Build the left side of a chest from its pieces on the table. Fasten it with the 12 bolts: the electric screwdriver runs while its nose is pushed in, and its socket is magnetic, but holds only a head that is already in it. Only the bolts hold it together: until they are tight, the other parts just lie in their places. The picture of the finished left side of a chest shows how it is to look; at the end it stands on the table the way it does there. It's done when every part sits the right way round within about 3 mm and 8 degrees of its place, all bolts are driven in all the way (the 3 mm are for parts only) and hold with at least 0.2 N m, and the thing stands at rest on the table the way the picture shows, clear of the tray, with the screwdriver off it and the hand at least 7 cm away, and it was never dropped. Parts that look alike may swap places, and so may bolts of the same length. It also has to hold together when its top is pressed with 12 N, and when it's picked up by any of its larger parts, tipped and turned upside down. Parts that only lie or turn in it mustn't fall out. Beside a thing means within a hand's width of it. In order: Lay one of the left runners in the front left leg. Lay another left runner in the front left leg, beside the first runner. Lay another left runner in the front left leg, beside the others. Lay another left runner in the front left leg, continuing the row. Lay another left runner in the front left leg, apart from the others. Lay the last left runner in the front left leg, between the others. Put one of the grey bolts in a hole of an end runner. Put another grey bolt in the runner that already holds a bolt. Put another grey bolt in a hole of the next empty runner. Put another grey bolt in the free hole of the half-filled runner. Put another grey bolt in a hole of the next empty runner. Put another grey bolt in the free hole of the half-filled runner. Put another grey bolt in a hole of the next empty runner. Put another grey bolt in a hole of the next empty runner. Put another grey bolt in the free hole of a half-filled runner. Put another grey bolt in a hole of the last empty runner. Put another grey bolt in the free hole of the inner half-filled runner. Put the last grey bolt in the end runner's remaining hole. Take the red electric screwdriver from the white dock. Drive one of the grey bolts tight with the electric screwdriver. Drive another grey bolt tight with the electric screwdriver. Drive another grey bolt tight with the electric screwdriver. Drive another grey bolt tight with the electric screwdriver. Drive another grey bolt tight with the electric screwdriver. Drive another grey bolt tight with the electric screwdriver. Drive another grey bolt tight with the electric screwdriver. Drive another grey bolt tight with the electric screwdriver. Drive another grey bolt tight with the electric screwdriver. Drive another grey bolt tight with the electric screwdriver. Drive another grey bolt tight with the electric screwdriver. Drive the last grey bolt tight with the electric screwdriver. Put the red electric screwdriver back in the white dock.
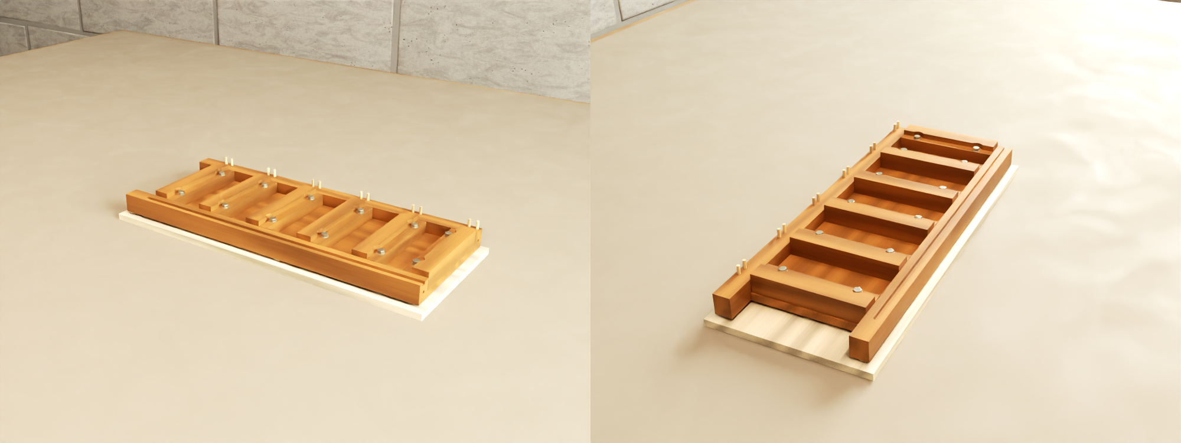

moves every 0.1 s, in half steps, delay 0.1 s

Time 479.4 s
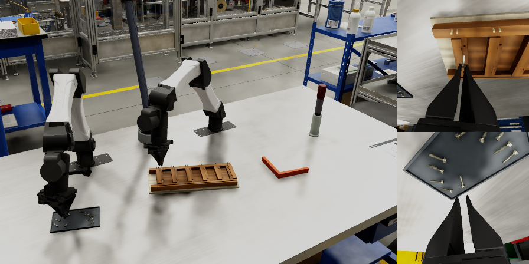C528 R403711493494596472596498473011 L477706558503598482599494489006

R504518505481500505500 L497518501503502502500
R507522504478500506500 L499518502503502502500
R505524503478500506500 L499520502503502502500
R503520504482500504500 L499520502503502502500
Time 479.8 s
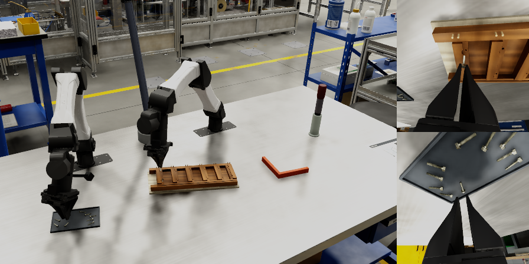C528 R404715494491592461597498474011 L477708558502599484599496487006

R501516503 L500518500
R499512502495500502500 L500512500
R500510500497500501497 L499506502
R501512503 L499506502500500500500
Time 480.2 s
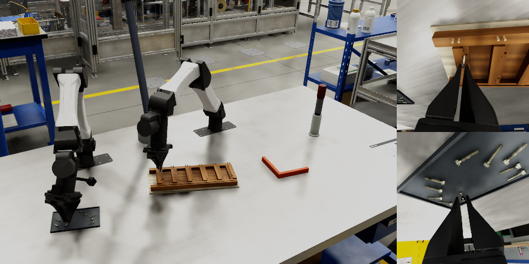C528 R404718494490589455597498474011 L476709559501599484599497486006

R501514503500502500497 L501506503
L501508507
R500512504502500501500
L500508512
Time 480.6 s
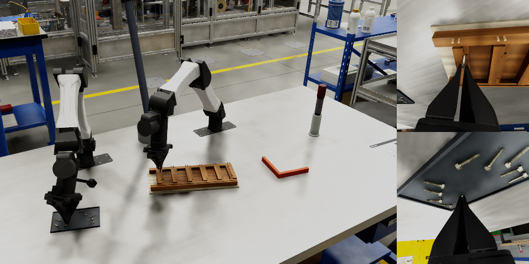C528 R404719494490588454596497474002 L476709559501599483599497486006

hold
L499508513
L498508515
L497508517
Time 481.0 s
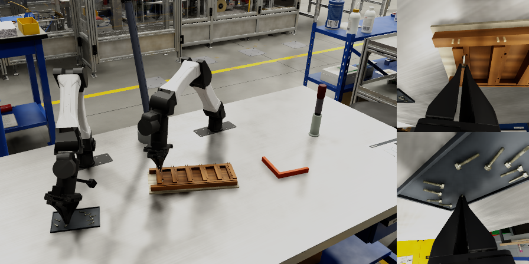C528 R404719494490588454597497474002 L476709559501598482599497486006

hold
L503510511
L505512507
L506512506506500497500
L504512505
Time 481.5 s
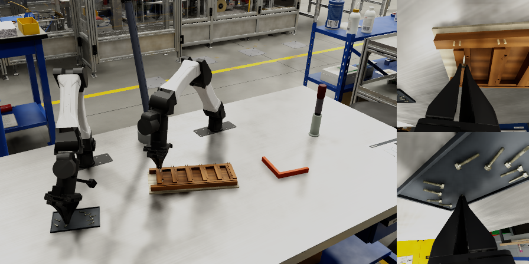C528 R404719494490588454597497474002 L476710560501599483599497487006

L503512502
L504512500
L505512498
L505512496
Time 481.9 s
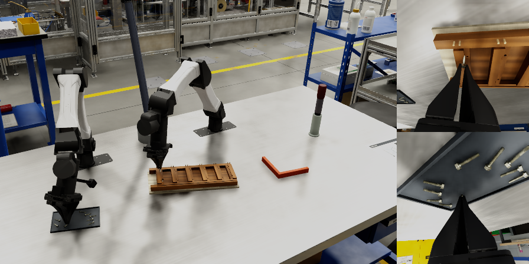C528 R404719494490588454597497474002 L476710559501599484599497487006

L505512496
L504512493
L502514497
L500518500
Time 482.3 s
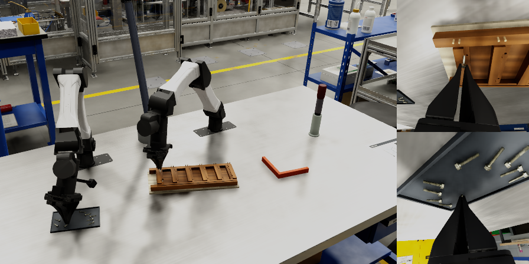C528 R404719494490588454597497474002 L476709559502599484599496486006

L499518502
L501516503500500500500
L500516504
hold
hold
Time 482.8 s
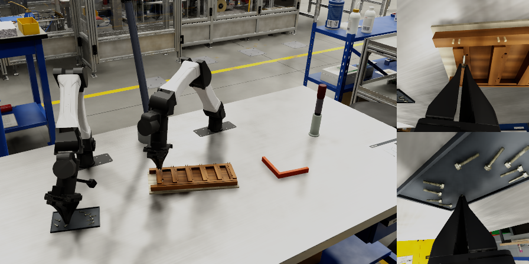C528 R404719494490588454597497474002 L476709559501599483599497486006

hold
L500514504
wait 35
R500502504 L497508501
R499488502500500500500 L496504500
R500476500 L498498499
R503464499 L500492500503498499500
R503460495 L500486500
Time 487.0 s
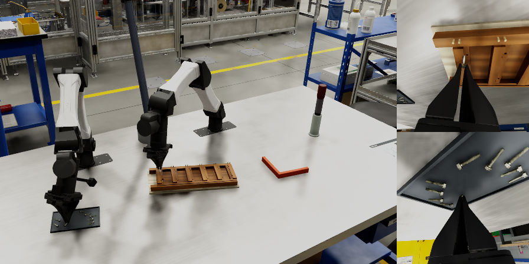C528 R404717495490589456597498474002 L476709559501599484599496487006

R500462496498500499500 L500486500498500499500
R500474496 L499490502
hold
R502494501
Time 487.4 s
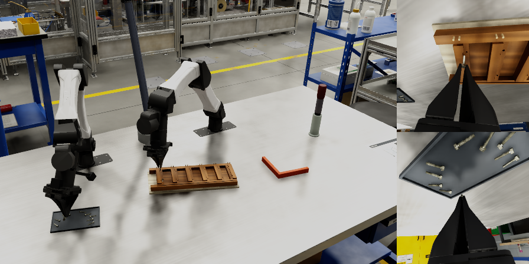C528 R404712494490589455596498474002 L476707559502599484599496487006

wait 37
L500496500
L501502498
L501506498500500500500
L503506499
